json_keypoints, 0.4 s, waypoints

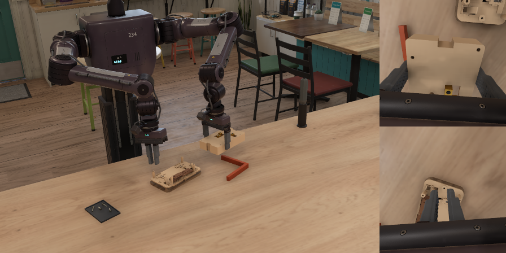R 529 -53 880, 16 -3 -99, -73 -68 -10, 14. L 510 218 878, 0 1 -100, -94 -34 0, 98. Base. Camera 1919 -507 1662, -84 36 -41, 42 91 -5
{"right": {"points": [509.3, -50.3, 998.0, 541.0, -41.8, 881.4, 516.3, -64.7, 877.9]}, "left": {"points": [510.4, 216.2, 997.8, 454.6, 197.4, 877.9, 565.2, 238.0, 877.9]}, "base": [0.0, 0.0, 0.000]}

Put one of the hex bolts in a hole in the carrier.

{"right": {"points": [509.1, -95.4, 993.6, 548.3, -97.5, 879.0, 515.8, -104.8, 873.0]}, "left": {"points": [509.8, 168.0, 998.0, 460.3, 151.8, 877.6, 559.9, 187.4, 878.3]}, "base": [-0.1, 0.2, 0.000]}
